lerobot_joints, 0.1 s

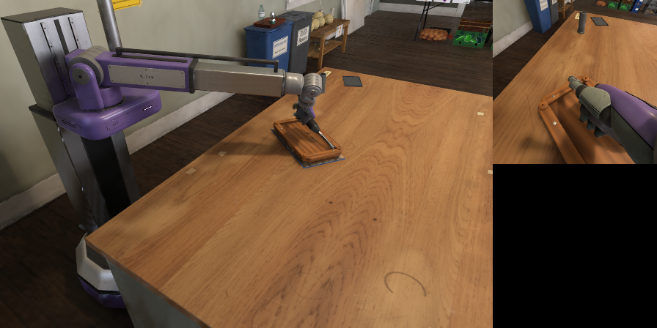R joints -31 85 281 28 -91 -42, 606 448 69, -47 -25 -85, 9 94 -33, 0, tips 66 95 79, 22 36 72, 5 35 75, -11 33 75, -28 44 78. Torso joints 595. Base. Camera 1123 -619 698, -47 67 -58, 83 56 -2
{"j1.pos": -30.9, "j2.pos": 85.2, "j3.pos": 281.4, "j4.pos": 28.3, "j5.pos": -90.7, "j6.pos": -41.9, "grip.pos": 0, "thumb_x.pos": 65.9, "thumb_y.pos": 94.8, "thumb_z.pos": 79.1, "index_x.pos": 22.0, "index_y.pos": 36.1, "index_z.pos": 72.1, "middle_x.pos": 4.7, "middle_y.pos": 34.9, "middle_z.pos": 74.7, "ring_x.pos": -11.0, "ring_y.pos": 32.5, "ring_z.pos": 74.8, "little_x.pos": -28.4, "little_y.pos": 44.3, "little_z.pos": 77.9, "t1.pos": 595.0, "forward.pos": 0.0, "left.pos": 0.0, "turn_left.pos": 0.0}

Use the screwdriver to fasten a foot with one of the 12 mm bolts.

{"j1.pos": -31.3, "j2.pos": 85.6, "j3.pos": 273.6, "j4.pos": 28.0, "j5.pos": -90.3, "j6.pos": -41.5, "grip.pos": 0, "thumb_x.pos": 64.5, "thumb_y.pos": 95.4, "thumb_z.pos": 79.3, "index_x.pos": 22.2, "index_y.pos": 36.4, "index_z.pos": 68.5, "middle_x.pos": 4.7, "middle_y.pos": 35.2, "middle_z.pos": 69.6, "ring_x.pos": -11.0, "ring_y.pos": 32.1, "ring_z.pos": 70.2, "little_x.pos": -28.4, "little_y.pos": 43.9, "little_z.pos": 76.4, "t1.pos": 595.1, "forward.pos": 0.0, "left.pos": -0.1, "turn_left.pos": 0.0}
